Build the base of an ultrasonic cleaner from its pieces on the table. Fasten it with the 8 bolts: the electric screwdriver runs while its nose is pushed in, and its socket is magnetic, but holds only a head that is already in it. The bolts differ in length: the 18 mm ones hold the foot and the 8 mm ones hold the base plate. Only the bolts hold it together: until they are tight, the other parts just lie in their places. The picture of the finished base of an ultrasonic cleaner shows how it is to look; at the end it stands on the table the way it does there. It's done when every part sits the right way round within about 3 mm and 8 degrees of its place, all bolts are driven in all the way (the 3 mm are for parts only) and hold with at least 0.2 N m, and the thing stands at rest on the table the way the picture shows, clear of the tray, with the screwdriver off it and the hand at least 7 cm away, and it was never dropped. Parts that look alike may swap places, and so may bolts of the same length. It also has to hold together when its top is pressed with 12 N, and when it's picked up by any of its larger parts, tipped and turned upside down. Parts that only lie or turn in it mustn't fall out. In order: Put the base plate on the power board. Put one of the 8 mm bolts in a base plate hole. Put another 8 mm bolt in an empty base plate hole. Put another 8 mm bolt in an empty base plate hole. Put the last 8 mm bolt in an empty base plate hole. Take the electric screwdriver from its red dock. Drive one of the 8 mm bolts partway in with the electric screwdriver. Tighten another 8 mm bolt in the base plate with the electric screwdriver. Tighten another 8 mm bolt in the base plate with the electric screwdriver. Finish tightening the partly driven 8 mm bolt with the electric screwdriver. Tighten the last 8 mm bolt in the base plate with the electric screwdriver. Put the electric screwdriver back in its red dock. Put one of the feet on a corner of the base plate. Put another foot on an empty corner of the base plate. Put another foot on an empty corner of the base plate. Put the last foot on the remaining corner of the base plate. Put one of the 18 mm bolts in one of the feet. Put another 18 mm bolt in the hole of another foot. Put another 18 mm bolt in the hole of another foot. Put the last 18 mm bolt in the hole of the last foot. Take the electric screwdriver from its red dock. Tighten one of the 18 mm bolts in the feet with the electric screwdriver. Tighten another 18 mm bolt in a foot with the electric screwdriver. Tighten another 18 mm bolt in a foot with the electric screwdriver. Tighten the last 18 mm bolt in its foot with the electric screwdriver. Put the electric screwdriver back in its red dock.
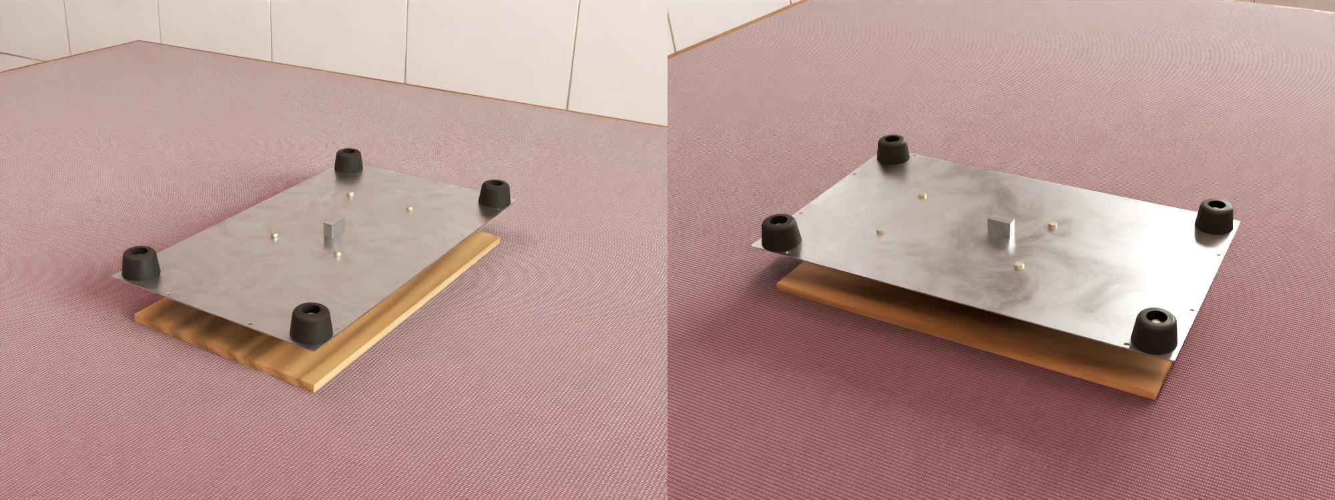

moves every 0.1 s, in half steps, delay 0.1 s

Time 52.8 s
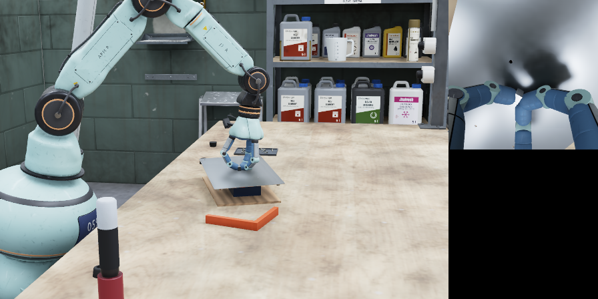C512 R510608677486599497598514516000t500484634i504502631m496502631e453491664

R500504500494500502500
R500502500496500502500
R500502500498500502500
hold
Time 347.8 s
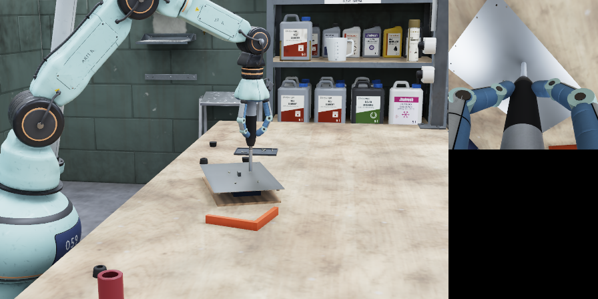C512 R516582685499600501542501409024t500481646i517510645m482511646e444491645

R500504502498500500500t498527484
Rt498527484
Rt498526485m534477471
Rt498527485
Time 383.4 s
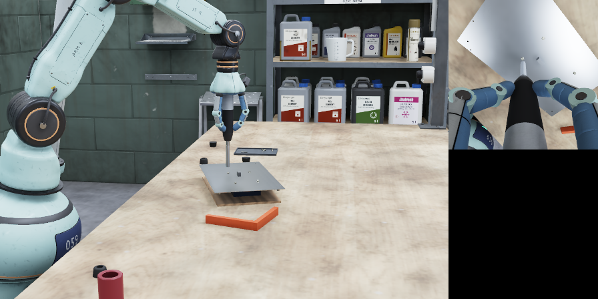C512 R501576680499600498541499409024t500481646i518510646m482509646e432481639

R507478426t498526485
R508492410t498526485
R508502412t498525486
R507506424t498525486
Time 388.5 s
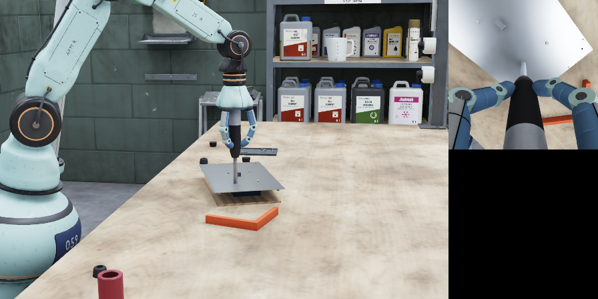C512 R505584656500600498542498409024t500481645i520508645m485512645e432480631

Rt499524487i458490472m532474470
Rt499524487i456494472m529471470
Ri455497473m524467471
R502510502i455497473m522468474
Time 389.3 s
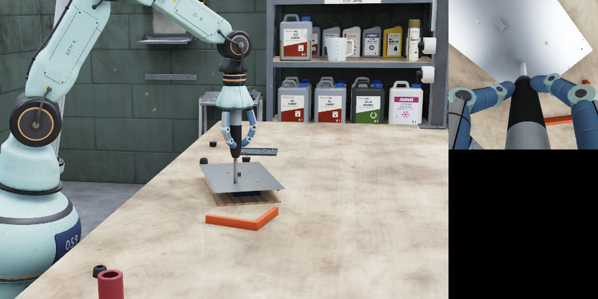C512 R505584656500600498542498409024t500481645i519507645m485514645e432480631

Ri460493473
Ri466489474m536478472
Ri470486476m540482473
Ri471485476m541484472
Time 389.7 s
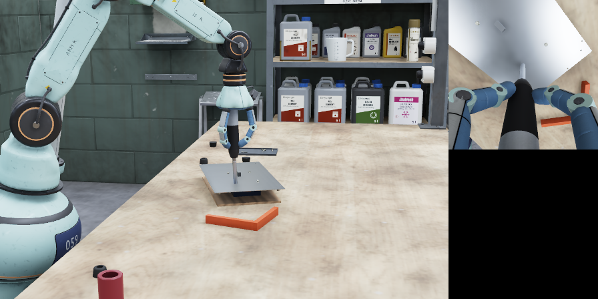C512 R505584656501600499542498409024t500482645i509514644m475505646e432480631

R498512498t499524486i471484476
R498516498t499523487i473485478m540483474
R498520498t500511495i485492491m521491491
Rt500499500i500501500m500499500
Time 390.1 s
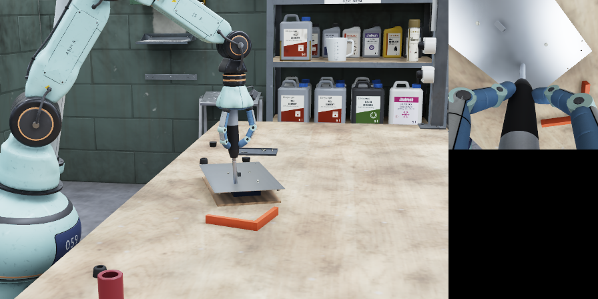C512 R505584656501600499542498409024t500482645i509514644m475506646e432480631

Rt500498500i502502500m498501500
Rt500497500i502502500m498501500
hold
hold
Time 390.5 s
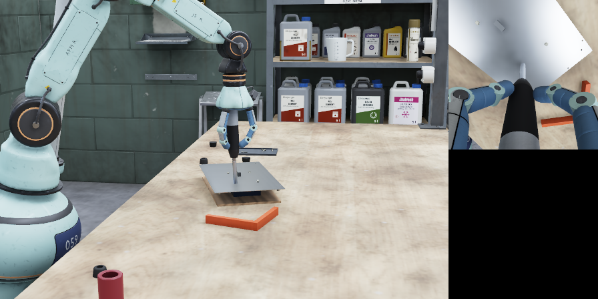C512 R505584656500600498542498409031t500478645i513516644m473507646e433481632

Rm501500500
Rt500499501i502498500m502502500
Rt500502501i503493502m507505501
hold
Rt500504501m506502501
Rt500506498i495495497m509497497
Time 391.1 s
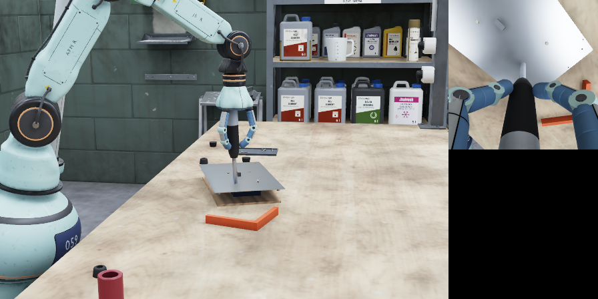C512 R505584656500600498542498409029t500478647i516511646m477511647e433481632

Rt500517491i480488487m523489487
Rt500526484i469481476m534482476
Rt500528482i468481473m536481473
Rt500527483
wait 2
R500514500
R500512500
R500508500
R500504500
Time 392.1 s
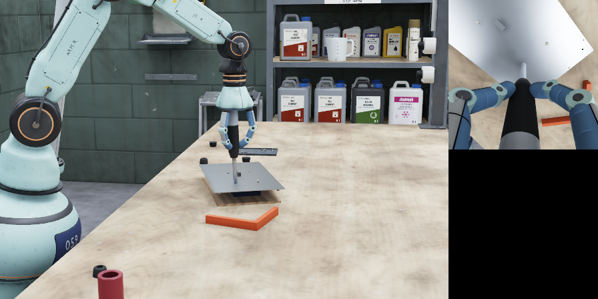C512 R505584656500600498542498409024t500481645i514509645m479511646e433481632

R500502500
R500500500
R500500500
R500500500
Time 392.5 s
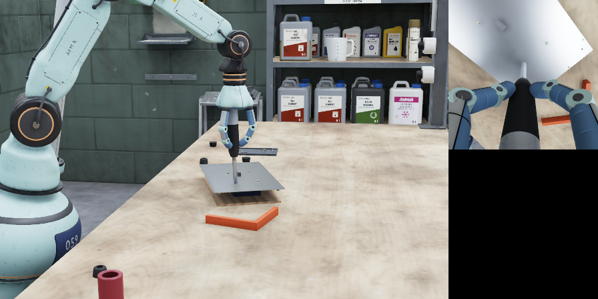C512 R505583656500600498542498409024t500481645i514509645m479511646e432480632

R500496500
R500496500
R500494500
R500492500
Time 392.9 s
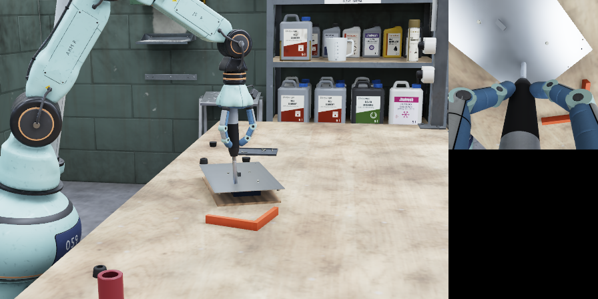C512 R505583656500600498542498409024t500481645i514509645m479511646e432480631

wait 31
Rm535480474
hold
hold
R500494498
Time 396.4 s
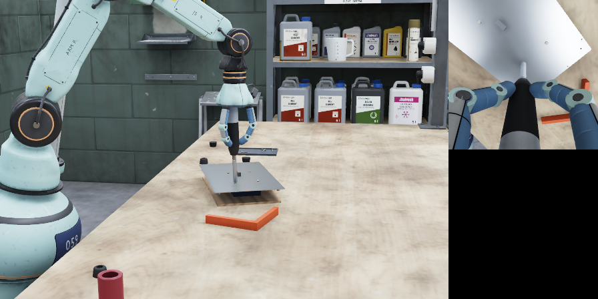C512 R505582656500600498542498409024t500481645i514509645m478511646e432480631

R500490498
R502480500
R508470502
R522464503
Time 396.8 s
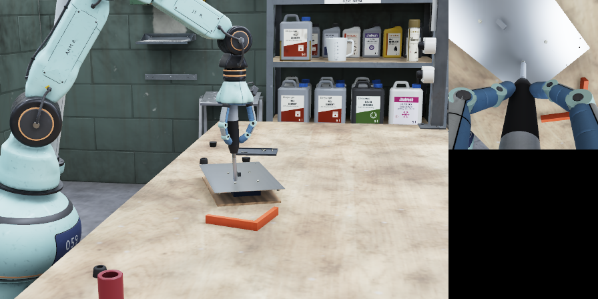C512 R505579656500600498542498409024t500481645i514509645m478511646e431480631

R538464504
R548478504
R552492502
R542502502
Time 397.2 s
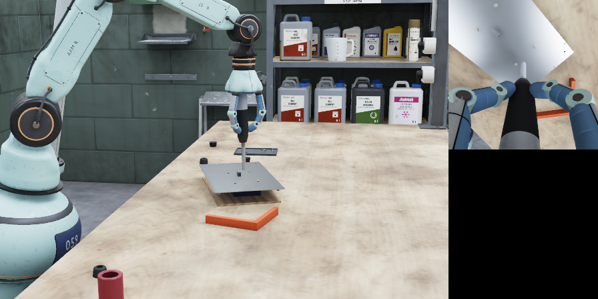C512 R515574657499600498542498409024t500481645i514509645m478511646e437483633

R526504503
R512502501
hold
hold
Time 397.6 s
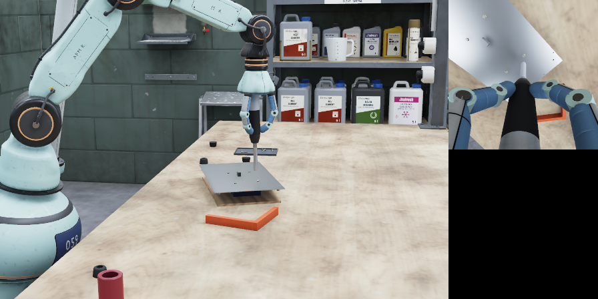C512 R519575657499600498542498409024t500481645i514509645m478511646e440486634

hold
hold
hold
Rm535481474
hold
hold
hold
Rt500526484
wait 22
R500504500502500500500
R504512498504500500500
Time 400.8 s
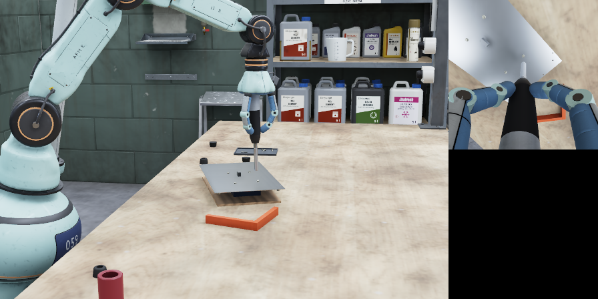C512 R519575657500600498542499409024t500481646i514509645m479511646e440486633

R506518498506500502500
R508524498508500504500
R506522498508500502500
R502516500
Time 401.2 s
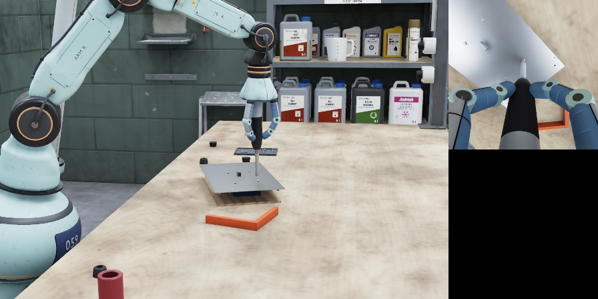C512 R521580657498600504542504409024t500481646i514509645m479511646e443487633

R498510500
R500508500
R500506500
R500506500500500502500
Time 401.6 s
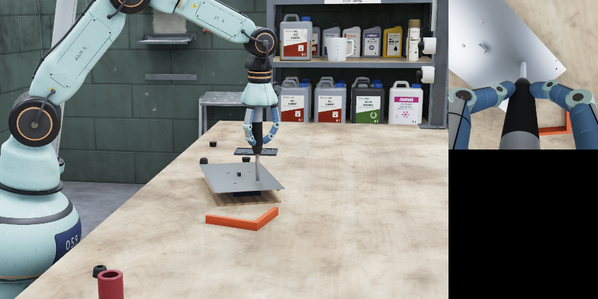C512 R520582657498600504542504409024t500481645i514509645m479511646e443488633

hold
R500506500
R500506504498500500500
R500504508494500502500
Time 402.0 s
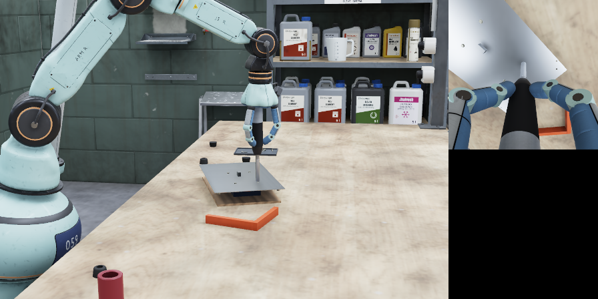C512 R521582657498600504542504409024t500481645i514508645m479511646e444488633

R500504510490500502500
R503504512490500502500i468483474
R500502508492500502500
hold
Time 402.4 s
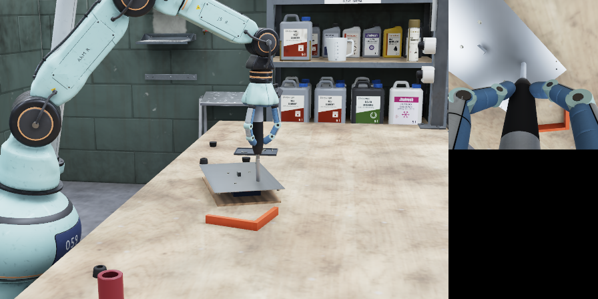C512 R521582659497600497542499409024t500481645i514509645m479511646e445490635

R500504500
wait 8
R500506500
R500508500
R500510500
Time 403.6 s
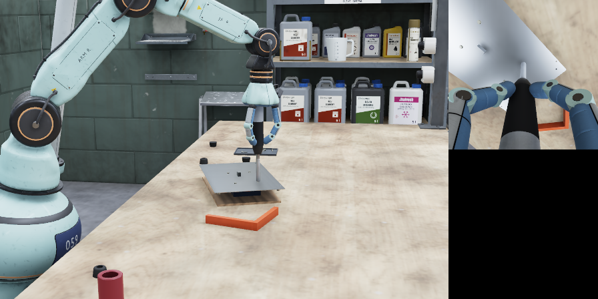C512 R521583659497600497542499409024t500481645i514509645m479511646e446490636

R500512500
hold
R498508500
hold
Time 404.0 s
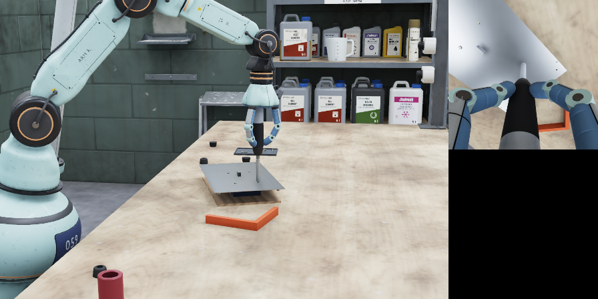C512 R521583659497600497542499409024t500481645i514509645m479511646e446490636

R500508500
hold
R500510500
hold
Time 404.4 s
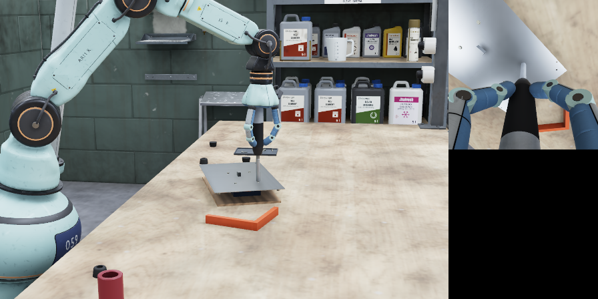C512 R521583659497600497542499409024t500481645i514509645m478511646e446490636

hold
hold
hold
R500510500
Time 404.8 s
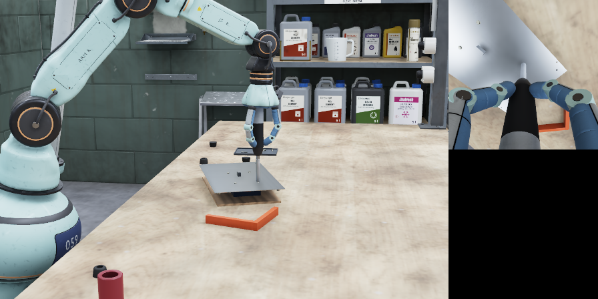C512 R521583659497600497542499409024t500481645i514509645m478511646e446490636

hold
hold
hold
hold
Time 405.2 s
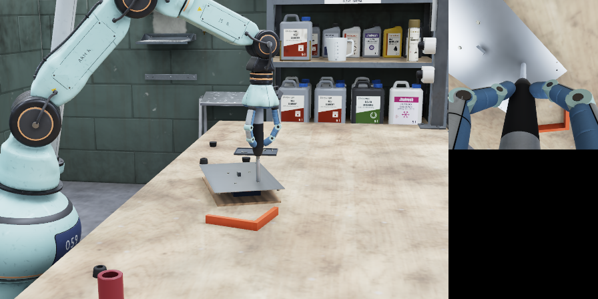C512 R521584659497600497542499409024t500481645i514509645m478511646e446490636

hold
hold
hold
hold
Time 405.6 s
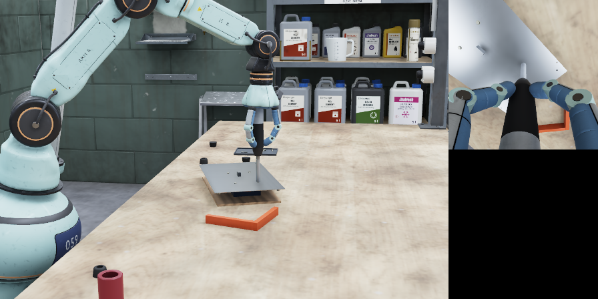C512 R521584659497600497542499409024t500481645i514509645m478511646e446490636

hold
R500510500
hold
hold
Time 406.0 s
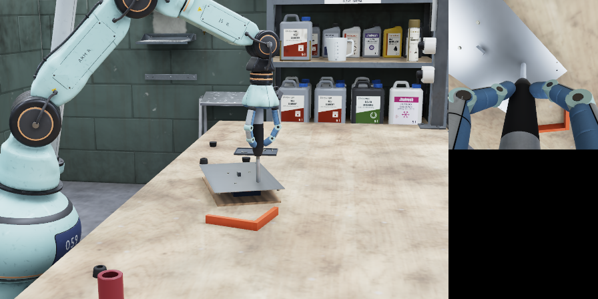C512 R521584659497600497542499409024t500481645i514509645m478511646e446490636

hold
hold
hold
R500510500
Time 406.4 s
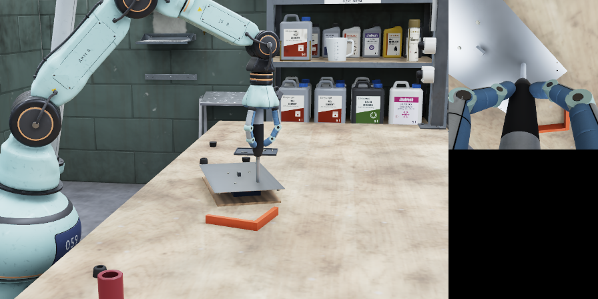C512 R521584659497600497542499409024t500481645i514509645m478511646e446490636

hold
hold
hold
R500510500i468484474
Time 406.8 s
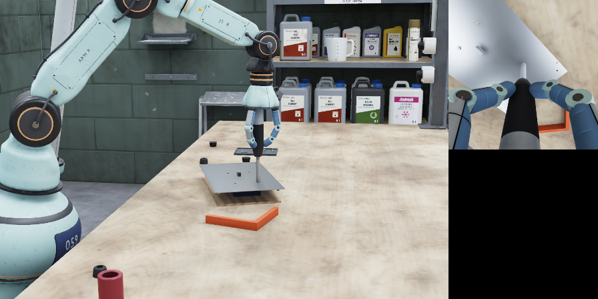C512 R521584659496600497542499409023t500482645i516507645m480513646e446491636

Ri465487474m532476474
hold
hold
hold
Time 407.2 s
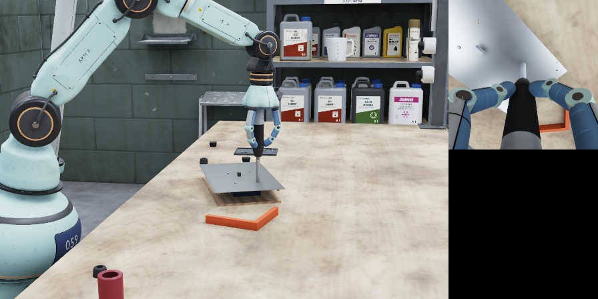C512 R521584659496600497542499409023t500481645i515507645m480512646e446491636

hold
Ri466487474
hold
Rm533477473
hold
Ri465487474m533476474
hold
